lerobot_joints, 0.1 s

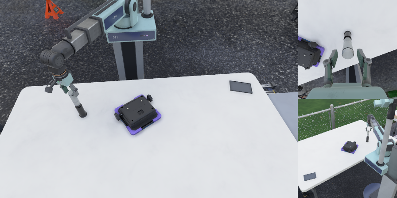R joints 28 93 91 91 0 -93 -1, 619 -295 221, 0 1 -100, -45 -89 -1, 56. Torso joints 685. Base. Camera 1258 71 949, -61 5 -79, 9 100 0
{"j1.pos": 27.5, "j2.pos": 93.0, "j3.pos": 90.8, "j4.pos": 90.8, "j5.pos": 0.5, "j6.pos": -92.9, "j7.pos": -0.9, "grip.pos": 59, "t1.pos": 685.0, "forward.pos": 0.0, "left.pos": 0.0, "turn_left.pos": 0.0}

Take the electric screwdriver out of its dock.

{"j1.pos": 27.7, "j2.pos": 90.7, "j3.pos": 88.9, "j4.pos": 88.9, "j5.pos": 0.7, "j6.pos": -90.1, "j7.pos": -1.0, "grip.pos": 59, "t1.pos": 685.0, "forward.pos": 0.0, "left.pos": 0.0, "turn_left.pos": 0.0}
